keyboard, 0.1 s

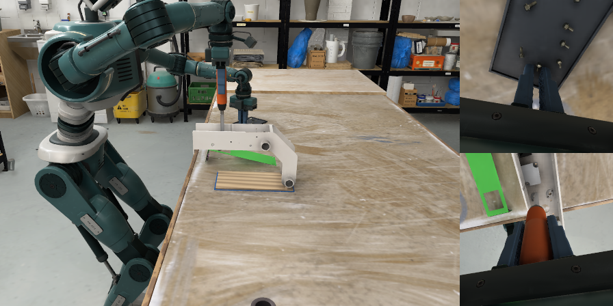R -22 266 1110, 1 100 0, -4 0 -100, 29. L 58 545 1615, 0 100 0, 85 0 -52, 9. Base. Camera 560, 0 39 92, 100 0 0

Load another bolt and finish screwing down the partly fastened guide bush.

R> f2 x29 L> x9
